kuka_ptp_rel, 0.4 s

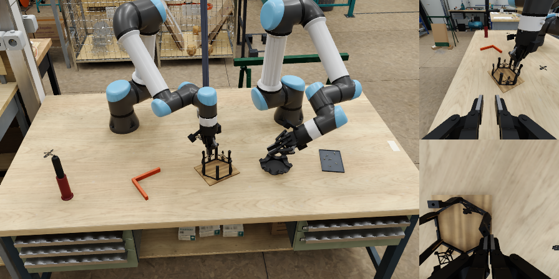R joints 38 15 117 133 90 100, 378 -8 74, 1 2 -100, -88 -47 -2, 1. L joints -20 5 121 98 38 56, 521 240 179, -1 -84 -54, -100 1 0, 20. Camera 1720 -78 1168, -79 4 -61, 6 100 -1

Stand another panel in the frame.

R: PTP_REL {A1 -0.12, A2 0.26, A3 -0.08, A4 0.18, A5 0.00, A6 -0.12}
R: GRIP(0.0)
